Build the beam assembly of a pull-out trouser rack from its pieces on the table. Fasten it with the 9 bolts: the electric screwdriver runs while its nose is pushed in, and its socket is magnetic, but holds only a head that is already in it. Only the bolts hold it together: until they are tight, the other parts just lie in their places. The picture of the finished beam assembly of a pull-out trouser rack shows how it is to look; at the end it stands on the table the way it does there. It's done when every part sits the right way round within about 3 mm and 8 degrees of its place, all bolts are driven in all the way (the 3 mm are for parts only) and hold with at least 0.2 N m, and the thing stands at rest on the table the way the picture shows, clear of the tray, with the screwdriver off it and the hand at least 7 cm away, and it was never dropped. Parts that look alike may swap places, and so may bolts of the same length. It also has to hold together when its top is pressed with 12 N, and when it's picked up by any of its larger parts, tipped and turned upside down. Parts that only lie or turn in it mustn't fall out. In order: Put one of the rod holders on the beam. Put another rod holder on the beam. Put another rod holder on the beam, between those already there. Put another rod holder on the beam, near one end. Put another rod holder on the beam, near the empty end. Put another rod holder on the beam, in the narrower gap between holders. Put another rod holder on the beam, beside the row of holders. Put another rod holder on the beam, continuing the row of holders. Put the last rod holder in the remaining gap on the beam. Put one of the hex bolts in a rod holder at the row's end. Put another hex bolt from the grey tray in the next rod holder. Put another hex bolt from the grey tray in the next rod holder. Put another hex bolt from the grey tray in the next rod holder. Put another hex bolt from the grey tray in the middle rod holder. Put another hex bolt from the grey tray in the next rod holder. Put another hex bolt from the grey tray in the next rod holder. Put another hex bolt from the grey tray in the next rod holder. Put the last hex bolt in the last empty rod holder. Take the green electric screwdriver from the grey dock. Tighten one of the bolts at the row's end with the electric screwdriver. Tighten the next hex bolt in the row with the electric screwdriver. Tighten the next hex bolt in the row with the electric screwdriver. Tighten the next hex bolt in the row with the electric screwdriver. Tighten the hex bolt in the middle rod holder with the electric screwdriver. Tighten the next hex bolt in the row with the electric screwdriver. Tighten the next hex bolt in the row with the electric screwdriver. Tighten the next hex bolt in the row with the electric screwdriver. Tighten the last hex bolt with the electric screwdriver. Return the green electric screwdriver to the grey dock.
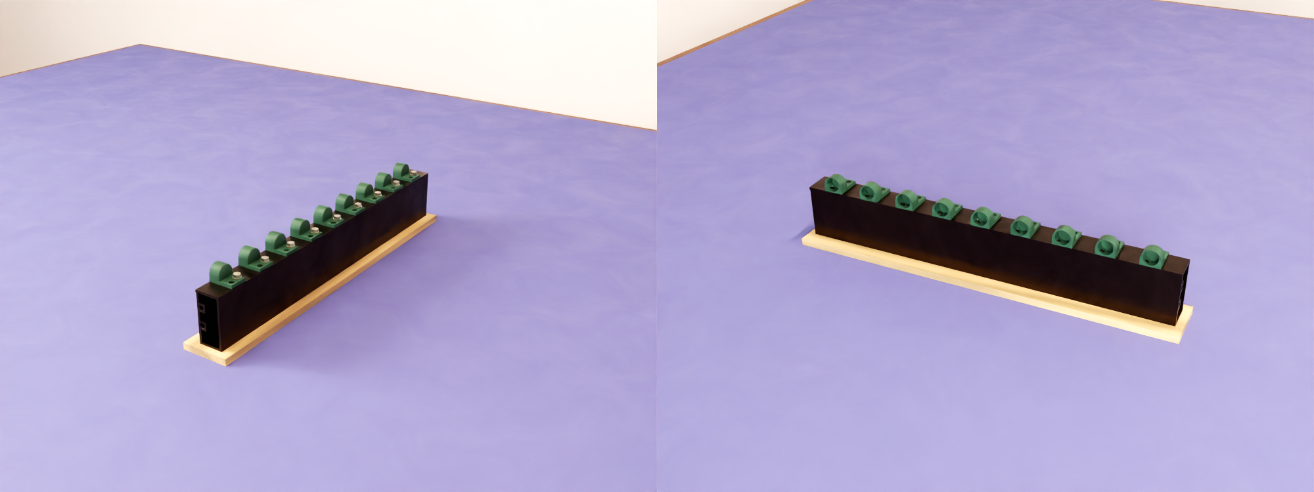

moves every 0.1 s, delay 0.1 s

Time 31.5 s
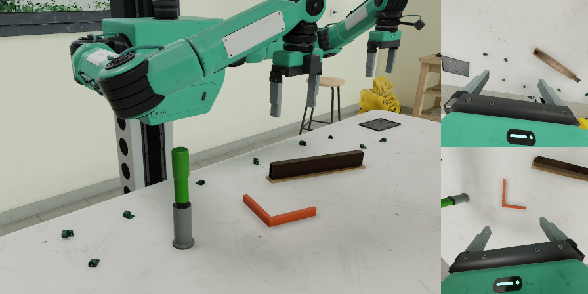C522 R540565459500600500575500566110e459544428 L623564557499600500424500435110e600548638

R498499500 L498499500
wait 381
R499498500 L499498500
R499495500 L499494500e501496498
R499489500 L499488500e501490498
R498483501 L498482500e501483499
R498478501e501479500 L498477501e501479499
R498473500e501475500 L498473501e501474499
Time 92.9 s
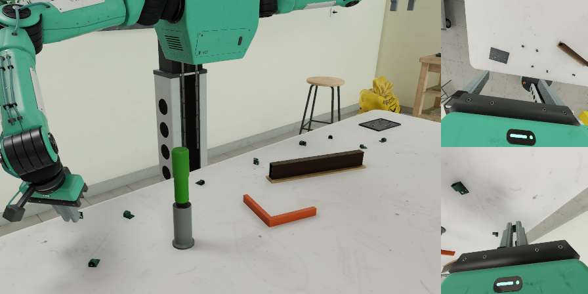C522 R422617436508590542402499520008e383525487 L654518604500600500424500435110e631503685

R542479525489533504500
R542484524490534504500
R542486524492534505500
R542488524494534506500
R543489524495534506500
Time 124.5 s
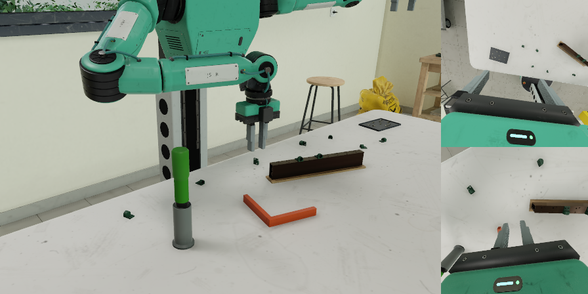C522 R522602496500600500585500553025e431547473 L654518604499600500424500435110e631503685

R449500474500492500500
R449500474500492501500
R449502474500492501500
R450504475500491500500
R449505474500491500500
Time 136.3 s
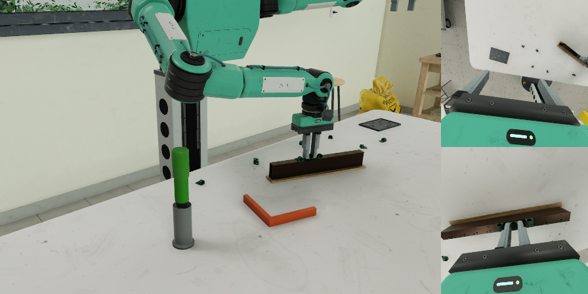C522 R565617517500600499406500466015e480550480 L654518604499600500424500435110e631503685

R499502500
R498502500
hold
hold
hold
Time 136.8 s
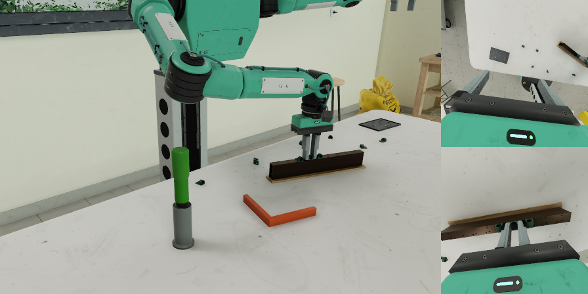C522 R565617517500600499406500466015e480551480 L654518604499600500424500435110e631503685

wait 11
R499500500500500500515
R499499500500500500506
hold
R499498500
hold
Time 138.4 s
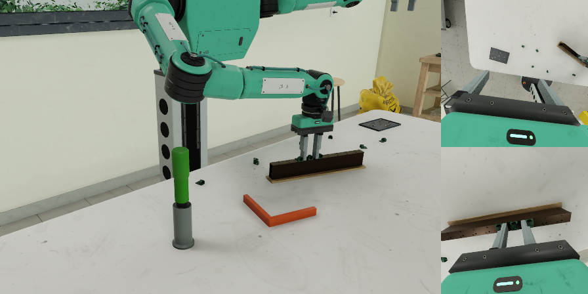C522 R565618517500600499406500466030e480551480 L654518604499600500424500435110e631503685

hold
hold
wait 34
R498496500
R498491500
R494483499500499499500
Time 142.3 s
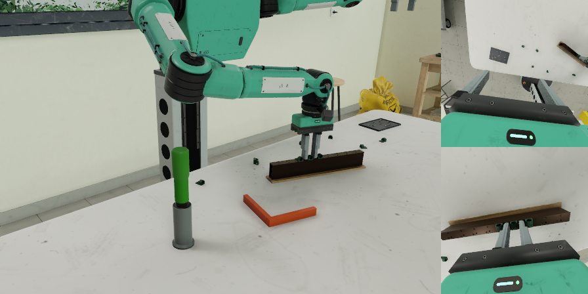C522 R565616517500600499406500466021e480550480 L654518604499600500424500435110e631503685

R486476497500497499500
R473474495500495500504
R460481493501492501500
R453488491501491500500e460488484
R450493489500490500500
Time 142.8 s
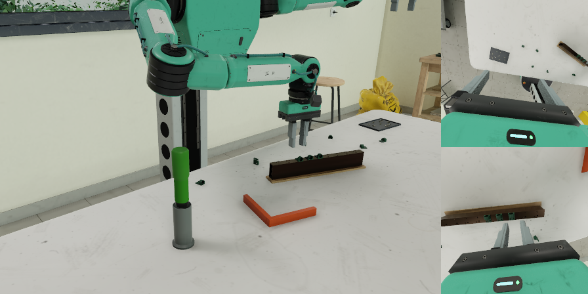C522 R553606514501600500409500458025e471545475 L654518604499600500424500435110e631503685

R450496489500490501500
R449499489500489501500
R449501489500489501500
R449503489500490501500
R449505490501490500500
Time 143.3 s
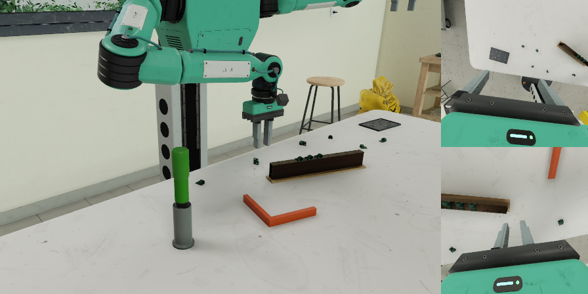C522 R527605508500600499419500441025e445540469 L654518604499600500424500435110e631503685

R449507490501490500500
R449510490500490500500
R451513490500490501500
R453516490500490501500
R455520491500491500500
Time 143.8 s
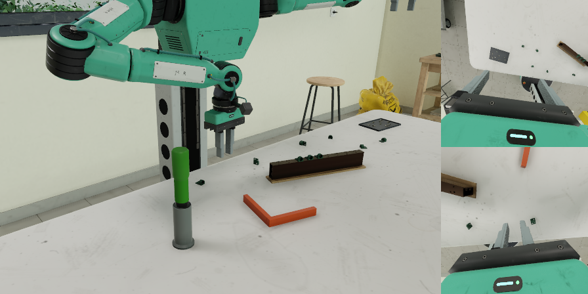C522 R501611503500600500431500427025e418535472 L654518604499600500424500435110e631503685

R461524492500493500500
R472527495500495500500
R484525497500497500500
R493519499500498500500
R498511500
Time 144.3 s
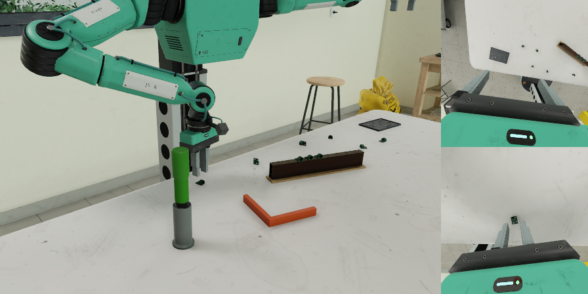C522 R486623500500600500439500421025e402534477 L654518604500600500424500435110e631503685

hold
R499500500
hold
hold
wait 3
R499501501e504498498
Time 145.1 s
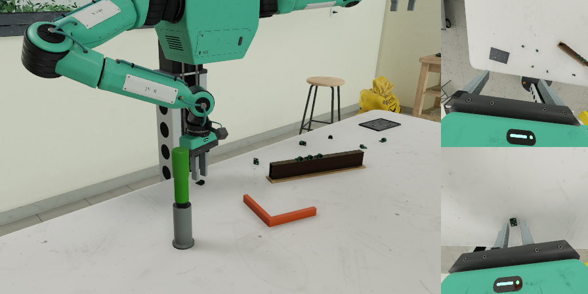C522 R486625500500600500439500420025e402535477 L654518604499600500424500435110e631503685

R500503501
R501506501500501500500
R500510502
R499510501
R499507501
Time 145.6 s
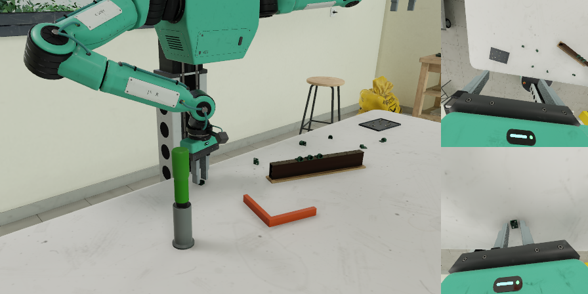C522 R486629500500600501439500421025e404536477 L654518604499600500424500435110e631503685

R500504501
hold
hold
R499499500500500500475
hold
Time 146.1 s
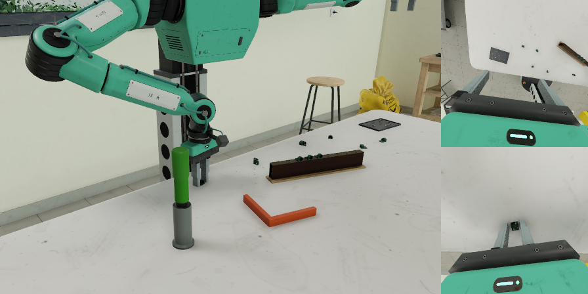C522 R486630501500600501439500421023e405537477 L654518604499600500424500435110e631503685

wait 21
R499498500
R499493501
R501485501
R509474503500503500500
R520467504500506500500
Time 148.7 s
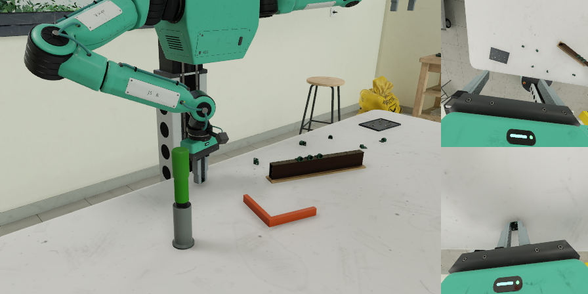C522 R486627501500600500439500421015e404536477 L654518604500600500424500435110e631503685

R533466505500509500500
R543470505500512500500
R549477506500515500500
R551484508500515500500
R552490509500515500500
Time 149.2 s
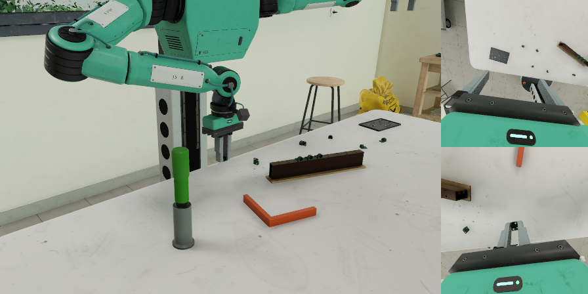C522 R504612503500600501425500434015e419537472 L654518604500600500424500435110e631503685

R552494510500516500500e556510496
R552499509500516499500
R549504508500515499500
R542510507500512499500
R533513506499510499500
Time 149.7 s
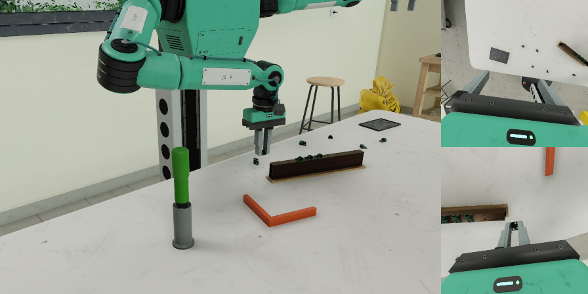C522 R532610507500600501410500457015e447543470 L654518604499600500424500435110e631503685

R518513504499506499500
R507510501500503499500
R501505500
hold
hold
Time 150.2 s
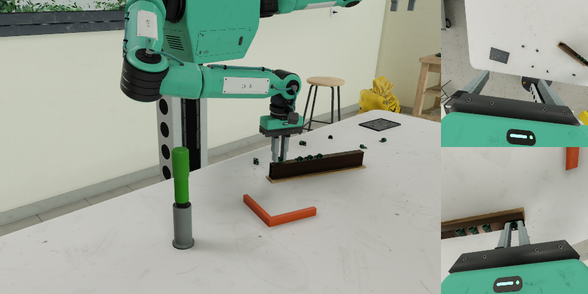C522 R542616509500600501406501467015e456548473 L654518604500600500424500435110e631503685

hold
hold
hold
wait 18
R499500499
R499501498500500501500
